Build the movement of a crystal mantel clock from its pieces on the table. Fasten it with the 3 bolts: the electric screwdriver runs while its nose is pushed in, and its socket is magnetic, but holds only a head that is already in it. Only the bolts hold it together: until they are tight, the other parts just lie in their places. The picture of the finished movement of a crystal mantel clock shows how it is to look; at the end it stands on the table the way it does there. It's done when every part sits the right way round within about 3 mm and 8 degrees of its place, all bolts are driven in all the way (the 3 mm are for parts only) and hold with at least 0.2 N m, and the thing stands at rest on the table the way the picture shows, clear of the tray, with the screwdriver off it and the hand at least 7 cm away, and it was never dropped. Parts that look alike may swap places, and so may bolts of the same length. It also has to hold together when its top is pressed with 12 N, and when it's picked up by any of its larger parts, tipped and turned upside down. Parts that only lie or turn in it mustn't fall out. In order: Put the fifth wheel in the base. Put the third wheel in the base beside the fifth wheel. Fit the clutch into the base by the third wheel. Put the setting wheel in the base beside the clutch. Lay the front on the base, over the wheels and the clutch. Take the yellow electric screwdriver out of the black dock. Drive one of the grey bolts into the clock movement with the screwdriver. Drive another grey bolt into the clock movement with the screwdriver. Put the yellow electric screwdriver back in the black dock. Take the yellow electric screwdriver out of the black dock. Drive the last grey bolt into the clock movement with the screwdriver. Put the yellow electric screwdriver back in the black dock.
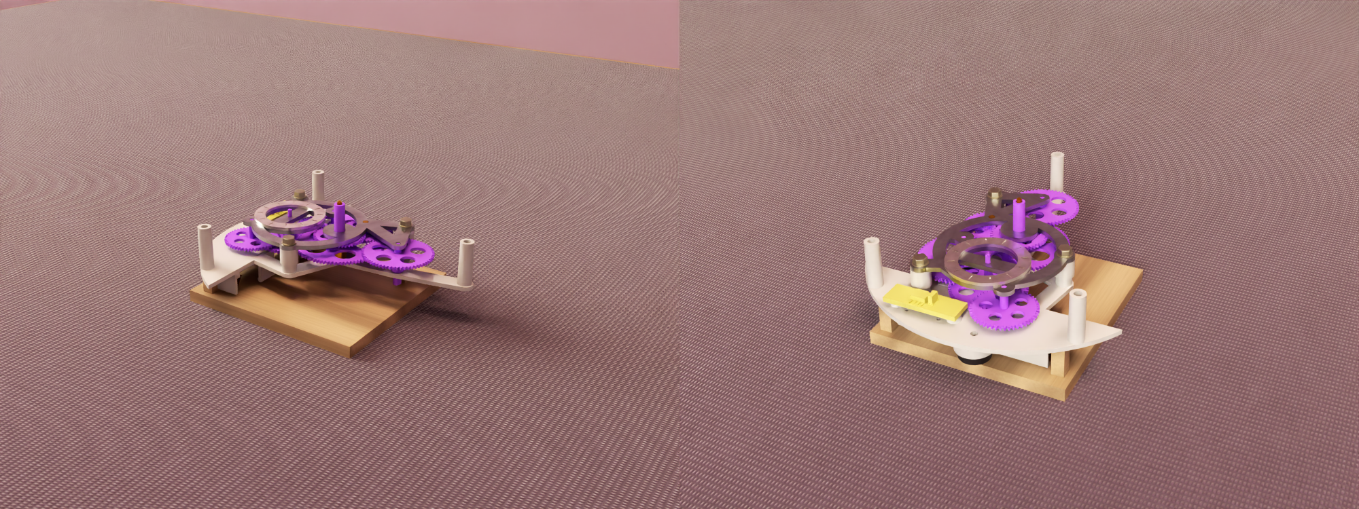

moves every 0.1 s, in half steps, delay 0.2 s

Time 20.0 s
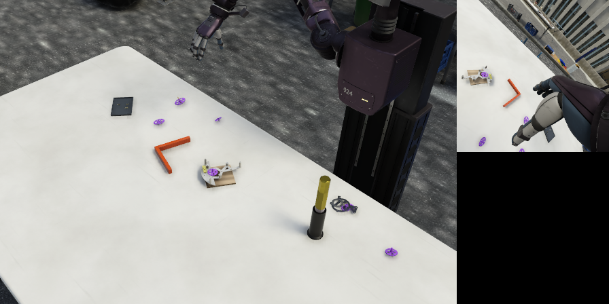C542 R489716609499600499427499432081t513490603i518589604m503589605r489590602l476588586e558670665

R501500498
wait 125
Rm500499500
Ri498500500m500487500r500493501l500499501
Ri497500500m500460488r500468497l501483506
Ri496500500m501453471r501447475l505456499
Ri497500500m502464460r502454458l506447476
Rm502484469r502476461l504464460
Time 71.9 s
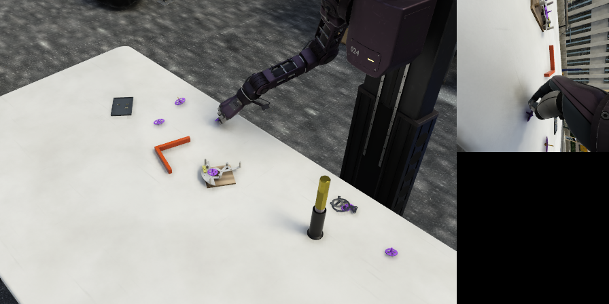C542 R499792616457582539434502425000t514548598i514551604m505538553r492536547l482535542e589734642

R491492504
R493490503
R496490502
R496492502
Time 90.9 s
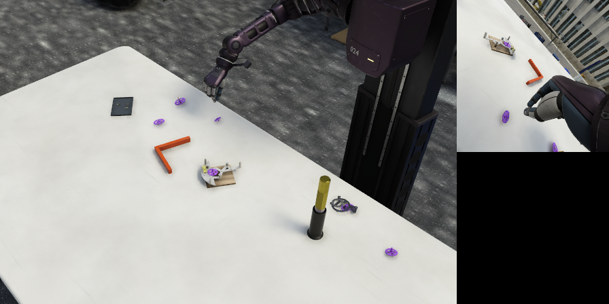C542 R493772621491600495438491422000t513532605i514547605m505537562r492534555l482533550e564703667

R519526484526492530500
R519526484527492529500
R519526484527492529500
R519524484526492530500
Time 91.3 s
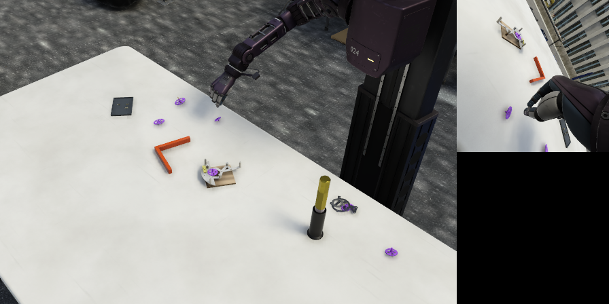C542 R496776619472595511443493418000t513532605i514547605m505537562r492534555l482533550e570708666

R521526485526492530500
R520526487526494530500
R516530489524494526500
R512536491520496522500
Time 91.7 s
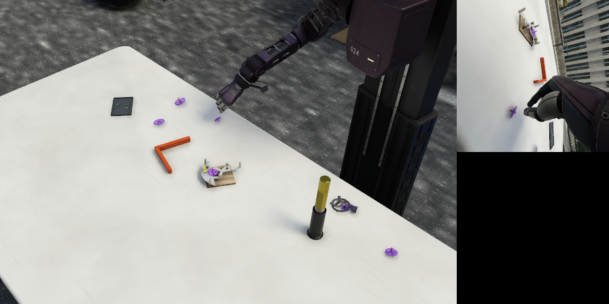C542 R499781617453585525449497414000t513532605i514547605m505537562r492534555l482533550e582720659

R508538495515496514500
R502536497
R497528498
R497520498
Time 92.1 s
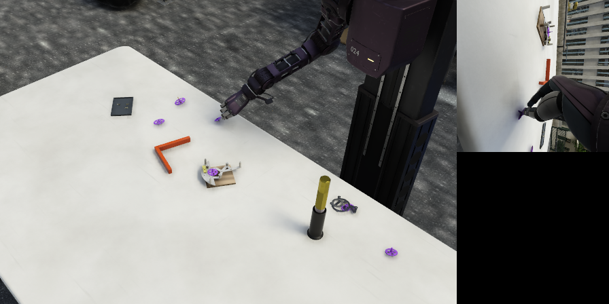C542 R501788616442574533452501413000t513532605i514547605m505537562r492534555l482533550e591729650

R496514500
R494512501
R491508504
R490506505
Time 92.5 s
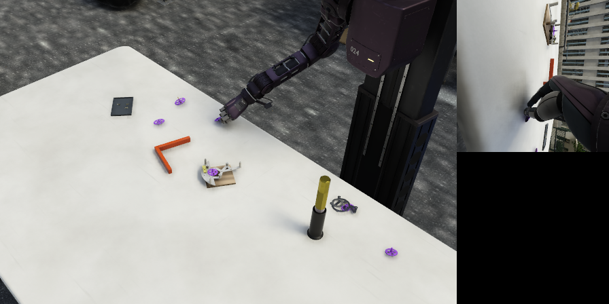C542 R500792616442574534451501413000t513532605i514547605m505537562r492534555l482533550e590730647

R487502506
R488500504
R491500504
R494500501
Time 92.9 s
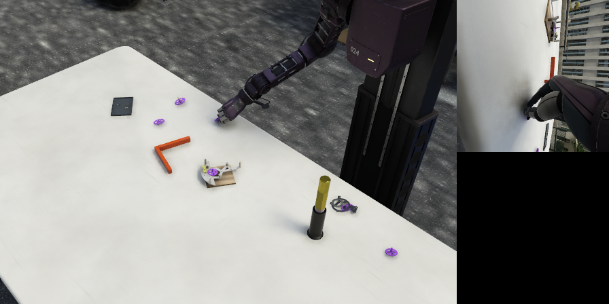C542 R498793617442574534452501413000t513532605i514547605m505537562r492534555l482533550e588730648

hold
hold
hold
hold
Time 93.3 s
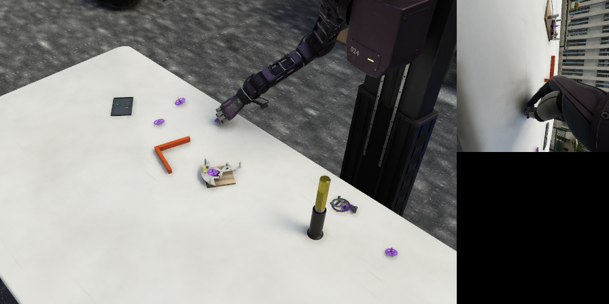C542 R497793618442574534452501413000t513532605i514547605m505537562r492534555l482533550e587730648

Ri500500501
hold
hold
hold
hold
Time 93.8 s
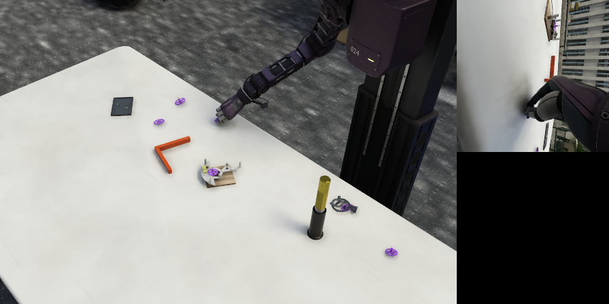C542 R497793618442574534451501413000t513532605i514546606m505537562r492534555l482533550e587730648

hold
Ri500501500
hold
Ri500501499
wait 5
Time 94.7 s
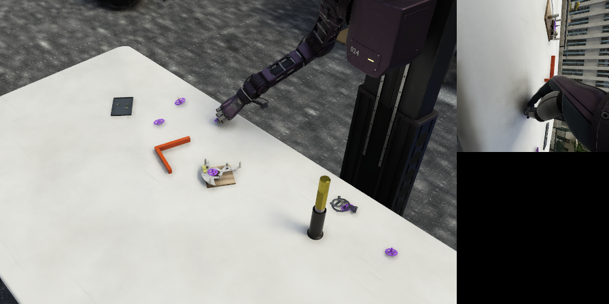C542 R497793618442574534451501413000t513532605i514547605m505537562r492534555l482533550e587730648

hold
hold
Ri499500501
hold
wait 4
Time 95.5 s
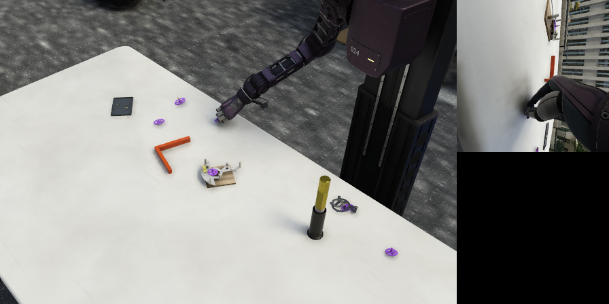C542 R497793618442574534451501413000t513532605i513547606m505537562r492534555l482533550e587730648

hold
hold
Ri500501499
hold
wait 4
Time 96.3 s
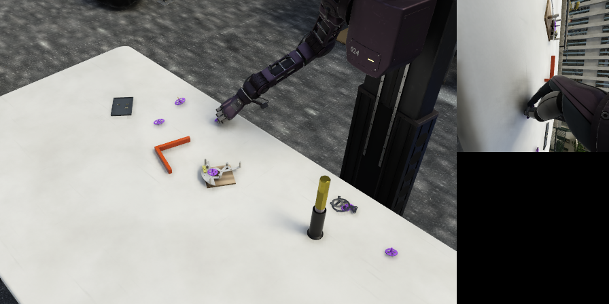C542 R497793618442574534451501413000t513532605i513547605m505537562r492534555l482533550e587730648

Ri500500501
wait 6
Ri500499500
hold
hold
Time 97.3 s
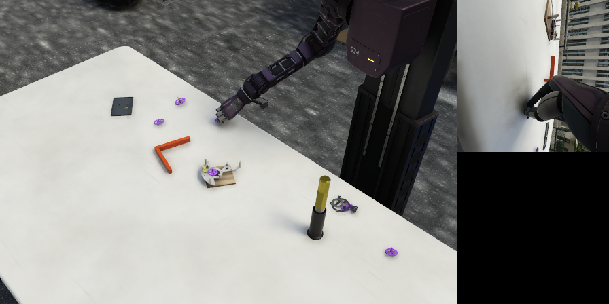C542 R497793618442574534451501413000t513532605i513547606m505537562r492534555l482533550e587730648

Ri500500499
hold
hold
hold
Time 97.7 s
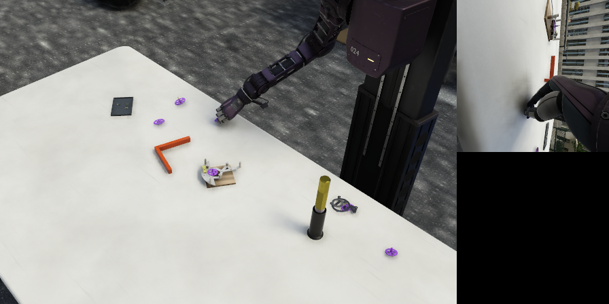C542 R497793618442574534451501413000t513532605i513547606m505537562r492534555l482533550e587730648

hold
hold
hold
Ri500500501
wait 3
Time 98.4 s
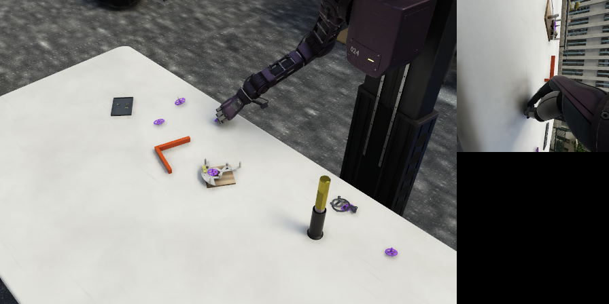C542 R497793618442574534451501413000t513532605i514547605m505537562r492534555l482533550e587730648

Ri500501500
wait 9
R499498497
R497498498i500501500
R496496500
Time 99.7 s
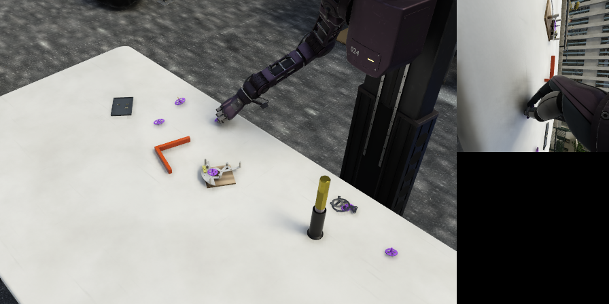C542 R497793618442574534451501413000t513532605i514547605m505537562r492534555l482533550e587730648

R494494501
R497494501
R497494501i500499500
R497494501
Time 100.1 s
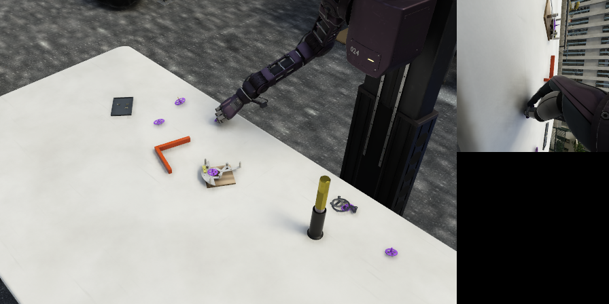C542 R496792618442574534451501413000t513532605i514547605m505537562r492534555l482533550e586730649

R494494501
R494494501
R496496500
R496496500
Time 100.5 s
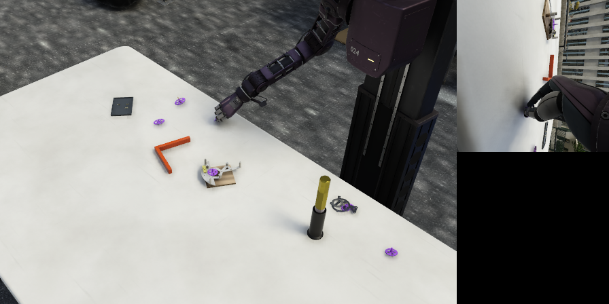C542 R495791619442574534451501413000t513532605i514547606m505537562r492534555l482533550e585729649

R496496500
R494496501
R494496501
R493496503
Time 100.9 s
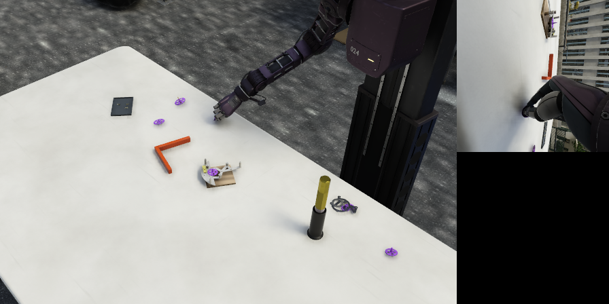C542 R494790619442574534451501413000t513532605i514547605m505537562r492534555l482533550e584728650

R494498501
R494498501
R494500501
R496498502
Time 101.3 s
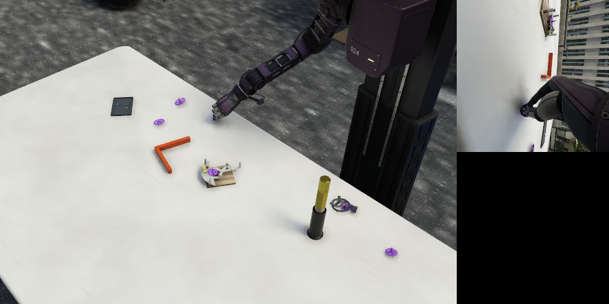C542 R493790620442574534451501413000t513532605i514547605m505537562r492534555l482533550e583728651

R496498502
R494498501
R492498502
R492498502
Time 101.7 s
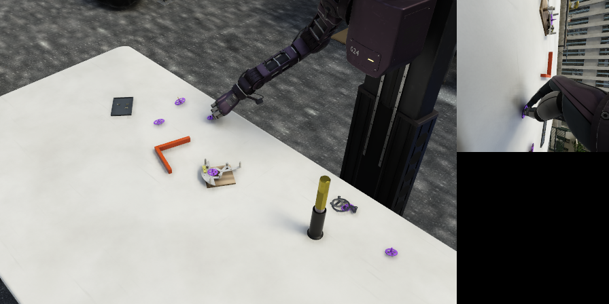C542 R492790620442574534451501413000t513532605i514547605m505537562r492534555l482533550e582727651

R492498502
R494496501
R496488500
R498478499498500496500
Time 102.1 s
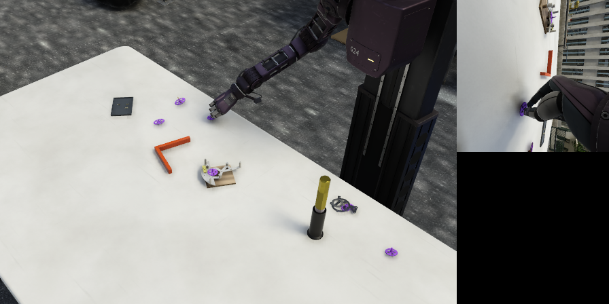C542 R490789621442574534451501413000t513532605i514547605m505537562r492534555l482533550e581727652

R498470499492500490500
R499466502486500482500
R497468501481498474500
R497470501477498469500
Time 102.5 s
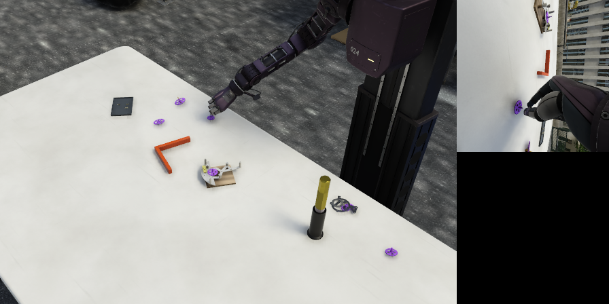C542 R490786621444576532451501413000t513532605i514547605m505537562r492534555l482533550e579724655

R496470500476498466500
R496472500479498470500
R498478499483498475500
R501484498487498480500e433422505
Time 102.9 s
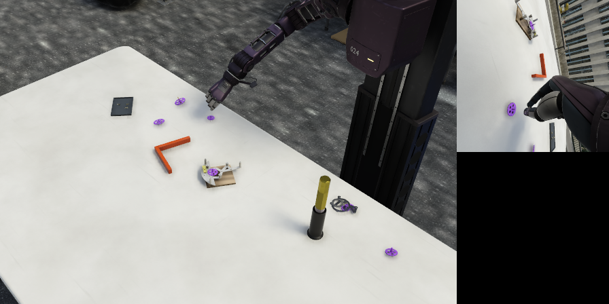C542 R490780621459589519452497412000t513532605i514547605m505537562r492534555l482533550e566708665

R502486497487498483500e438430497
R498484503489500484500e449442494
R495478508486502477500e481476500
R496474502479500473500
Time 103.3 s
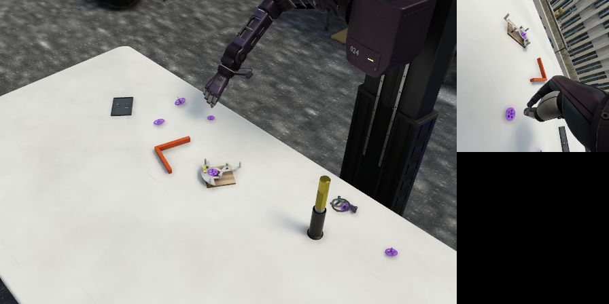C542 R490777621473596508453495412000t513532605i514547605m505537562r492534555l482533550e552692667

R500474496475498472500
R499478497482498477500e509522496
R499486497490500486500
hold
